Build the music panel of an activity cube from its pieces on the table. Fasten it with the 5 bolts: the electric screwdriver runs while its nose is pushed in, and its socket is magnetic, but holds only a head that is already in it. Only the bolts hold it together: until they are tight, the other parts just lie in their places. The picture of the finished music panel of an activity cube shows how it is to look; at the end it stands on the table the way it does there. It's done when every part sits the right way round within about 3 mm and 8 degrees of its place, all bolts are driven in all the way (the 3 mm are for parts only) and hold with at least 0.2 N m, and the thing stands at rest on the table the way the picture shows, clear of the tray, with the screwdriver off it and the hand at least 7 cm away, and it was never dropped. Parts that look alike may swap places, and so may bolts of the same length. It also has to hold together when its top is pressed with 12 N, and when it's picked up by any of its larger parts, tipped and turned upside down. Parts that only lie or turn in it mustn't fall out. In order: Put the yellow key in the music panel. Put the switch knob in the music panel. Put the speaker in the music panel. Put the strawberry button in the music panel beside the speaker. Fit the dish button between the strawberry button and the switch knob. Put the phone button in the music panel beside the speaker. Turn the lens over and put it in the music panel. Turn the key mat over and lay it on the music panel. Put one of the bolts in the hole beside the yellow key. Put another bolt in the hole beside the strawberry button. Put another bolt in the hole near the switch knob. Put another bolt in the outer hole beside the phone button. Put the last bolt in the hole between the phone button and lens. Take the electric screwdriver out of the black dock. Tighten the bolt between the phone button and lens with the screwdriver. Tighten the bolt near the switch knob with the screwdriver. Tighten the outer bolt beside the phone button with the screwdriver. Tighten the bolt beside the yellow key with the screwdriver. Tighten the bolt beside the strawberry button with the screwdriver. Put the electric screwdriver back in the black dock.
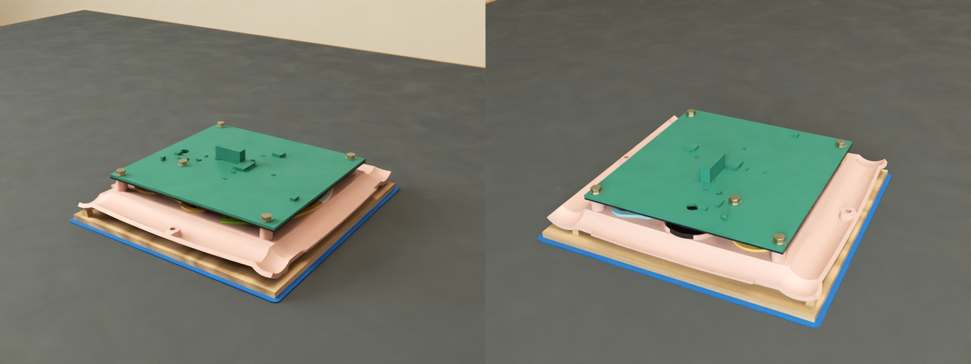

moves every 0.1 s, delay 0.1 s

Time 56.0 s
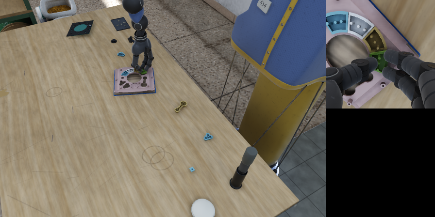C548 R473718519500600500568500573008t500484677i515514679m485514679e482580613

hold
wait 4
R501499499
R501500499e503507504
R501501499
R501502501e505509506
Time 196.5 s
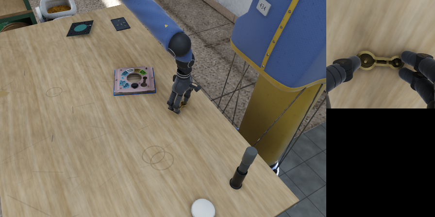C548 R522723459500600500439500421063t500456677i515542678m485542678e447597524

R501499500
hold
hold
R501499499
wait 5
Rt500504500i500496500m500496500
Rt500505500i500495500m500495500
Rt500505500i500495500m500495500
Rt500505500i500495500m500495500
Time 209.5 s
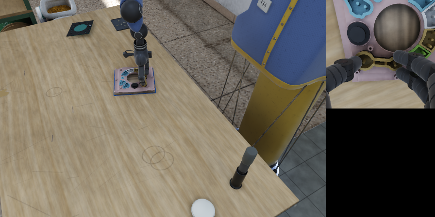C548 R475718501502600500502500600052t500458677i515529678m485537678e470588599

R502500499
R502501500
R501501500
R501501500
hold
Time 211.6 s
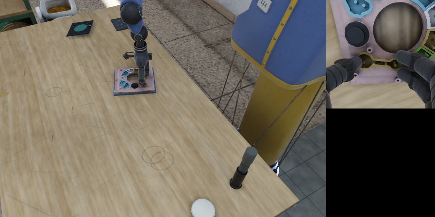C548 R475721502503600500502500600057t500458677i515536678m485539678e470589598

Ri500505500
Ri500503500
Ri500501500
R502496500
R502493500
R502490500
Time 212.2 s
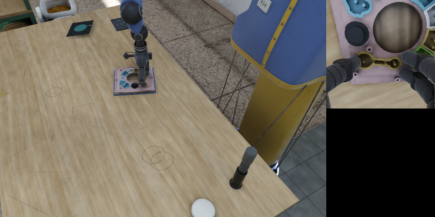C548 R475720502502600500502500600062t500457676i515542678m485542678e470589599

R501486500
R501485499
R502486498
R501491499
R501496499
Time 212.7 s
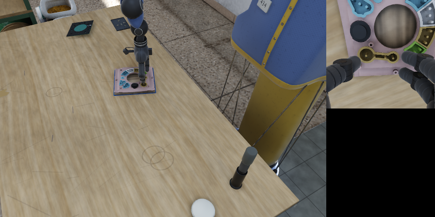C548 R475713502502600500502500600063t500457676i515542678m485542678e471586600

hold
hold
hold
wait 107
B500502500
B500512501
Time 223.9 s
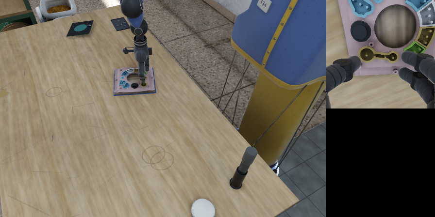C548 R475713501502600500502500600063t500457676i515542678m485542678e471586600

B499527503
B499540504
B499546505
B499545505
B499538504
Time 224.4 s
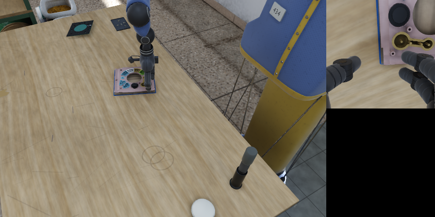C548 R485713482502600501500499600063t500457676i515542678m485542678e477586583

B499524503
hold
hold
hold
hold
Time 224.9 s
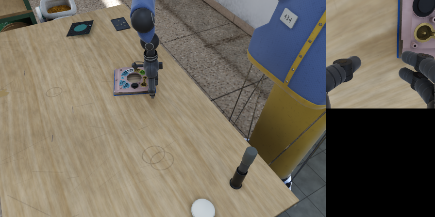C548 R488713475502600500500500600063t500457676i515542678m485542678e483586574

hold
hold
hold
hold
hold
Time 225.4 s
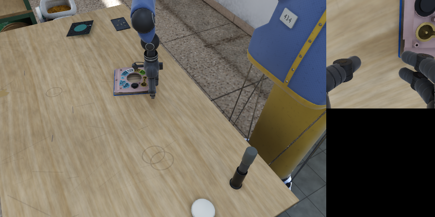C548 R488713474502600500500500600063t500457676i515542678m485542678e482586573

hold
hold
hold
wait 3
Rt500499500i500501500
R502495497500504502500
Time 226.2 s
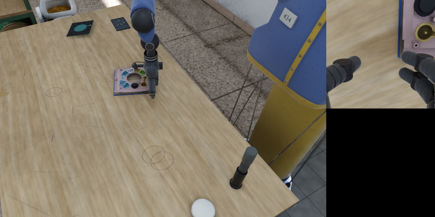C548 R488713474502600500500500600063t500457676i515542678m485542678e482586573

R504490493501510504500t500498500i500502500m500502500
R506488485502516506500
R507489478503520508500t500498500i500502500m500503500
R510492472504520509500t500498500i500502500
R512494467504520508500
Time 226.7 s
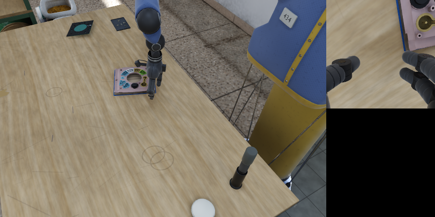C548 R490709469494600503522498597066t500455676i515544678m485544678e476585564

R513495465504518507500t500498500i500502500m500502500e474506434
R513497467504516506500
R513499468504514505500m500501500e482500434
R513499469504513504500t500498500i500502500m500502500e485489430
R512499470505514505500e489482427
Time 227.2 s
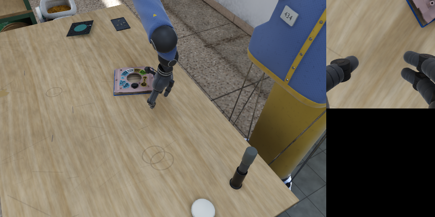C548 R496707451485598514553496585070t500453676i515546678m485546678e463586527

R510500472505515505500e495483430
R510500471505516504500t500498500i500502500m500502500e499483432
R511502469506518504500e503487431
R510501467507518504500e508489433
R510499464507520504500t500498500i500502500m500502500e512489433
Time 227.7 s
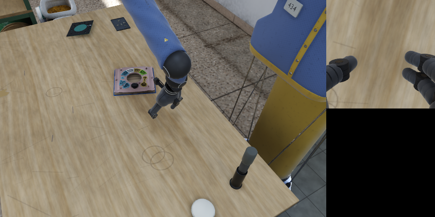C548 R501708435483594529577494564075t500450676i515548678m485548678e460576485

R511498461508522504500e516490434
R513498457510524503500t500497500i500503500m500503500
R515498455510525502500
R516497454510525501500t500497500i500503500m500503500e526493440
R515496454511526500500e532486439
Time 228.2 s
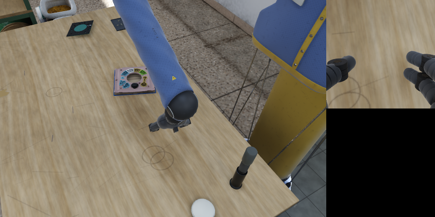C548 R507708413495586550597492523080t500448676i515551678m485551678e469572446

R515499453511526499500t500497500i500503500m500503500e536486440
R514501454510525498500e537491447
R513499454510526497500t500497500i500503500m500503500e536495453
R513499455510526496500e532504461
R513499456509526495500t500497500i500503500m500503500e524517472
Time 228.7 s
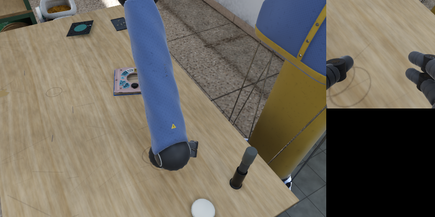C548 R515707390523575562597490476087t500444676i515554678m485554678e487567413

R511497456509526494500e521520477
R512500457508526493500t500497500i500503500m500503500e519523480
R512501457508526492500e511525488
R513500459507525491500t500498500i500503500m500503500e501530498
R514499460505521491500e495532504
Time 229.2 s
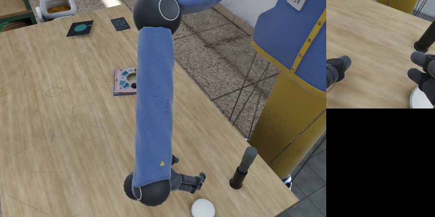C548 R523708362563559550568489427095t500440676i515558678m485558678e499578399

R513499464504519491500t500497500i500503500m500503500e488533512
R512499472504520491500e474542529
R510499480503523490500e463555547
R510506485502522490500i500501500m500501500e465561553
R513515486501519491500t500499500i500502500m500502500
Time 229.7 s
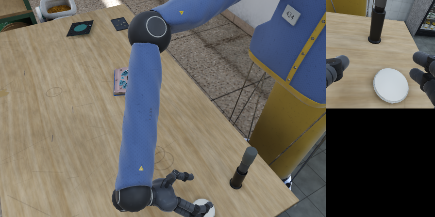C548 R530708342587544523531488406101t500437676i515561678m485561678e490598410

R514516487500515493500e487553537
R511513489500511496500t500499500m500501500
R507508493499507498500
hold
hold
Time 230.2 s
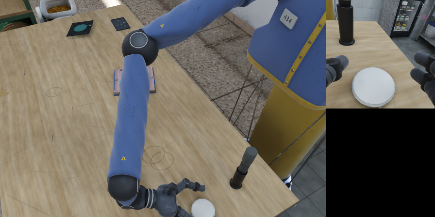C548 R536715334594534502507487401103t500436676i515563678m485562678e483622427

hold
hold
hold
hold
hold
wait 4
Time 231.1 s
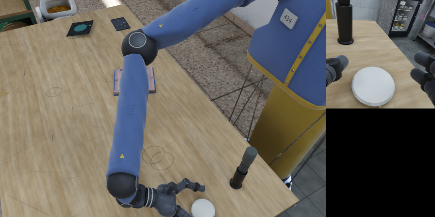C548 R535715335594534501506486401103t500436676i515563678m485562678e482623429

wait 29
Rt500502500i500498500
R502504500t500503500i500497500m500499500
R501511501t500509500i500493500m500494500
R501514501t500516500i500488501m500488500
R502512501t500525498i500481499m500481499
R502510502i500484499m500484499
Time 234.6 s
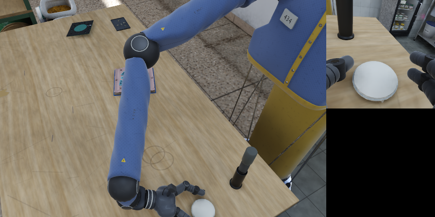C548 R535720335594534501506486401082t500449677i515553678m485554678e484624427

R501508501t500487500i500508500m500507500
R501508501
R502508501t500481501
R502505500
Ri500502500m500502500
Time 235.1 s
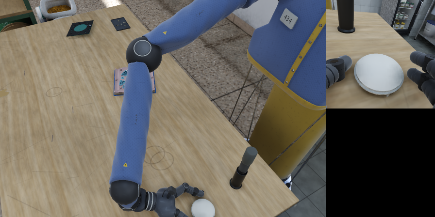C548 R535725336594534501506486401093t500441676i515557678m485557678e486627425

hold
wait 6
R501500500
R501501500
R502500500
R503500500
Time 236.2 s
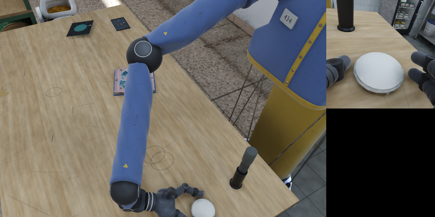C548 R535726335594534501506486401095t500440677i515558678m485558678e486627425

hold
R502501500
R501501500
R501499500
hold
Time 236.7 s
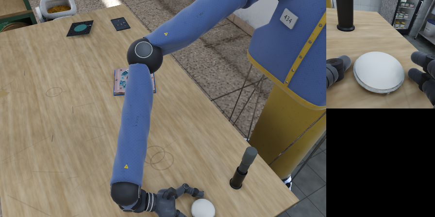C548 R535726335594534501506487401095t500440677i515558678m485558678e487627424

hold
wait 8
Rt500506500i500495500m500495500
hold
hold
Rt500504500i500495500m500495500
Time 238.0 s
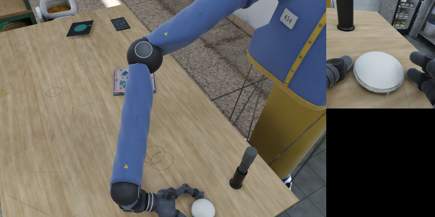C548 R535726335594534501506487401090t500443677i515556678m485556678e487627425

Rt500499500i500499500m500499500
Rt500503500i500497500m500497500
Rt500506500i500496500m500496500
hold
Rt500505500i500496500m500495500
Rt500505500i500497500m500494500
hold
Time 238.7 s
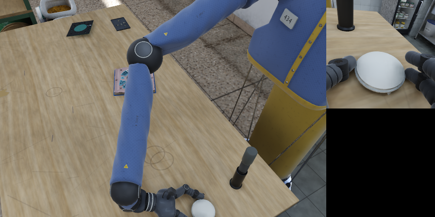C548 R535726335594534501506486401077t500449677i515548678m485552678e487627425

hold
Rt500503500m500495500
Rt500502500i500501500
Rm500496500
Rt500501500
hold
Rt500502500m500495500
Rt500504500i500499500m500494500
Rt500505499
hold
Rt500504500
Rt500502500m500495500
Ri500501500m500496500
Rt500502500
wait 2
Rm500495500
R502497500t500503500i500499500
R502495500500500502500t500504499m500494499
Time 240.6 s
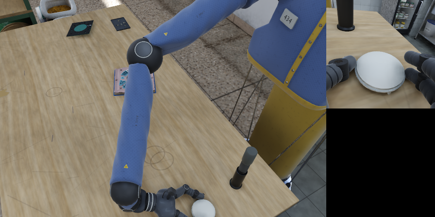C548 R535726335594534501506486401077t500449677i515547678m485552679e487627425

R502492500500498505500
R502489500500496507500m500495500
R503488499500494510500t500503500i500501500m500496500
R503490500499492512500t500502500
R504490500499491512500m500496500
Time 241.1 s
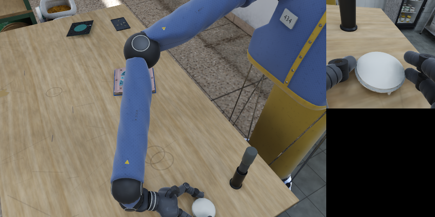C548 R536722335590544506513487402077t500449676i515547678m485552678e485621424

R503491499499490513500i500501500m500497500
R503492498497489513500m500496500
R504493499497489513500m500495500
R504494500497489514500t500503500i500499500
R503494500496489514500
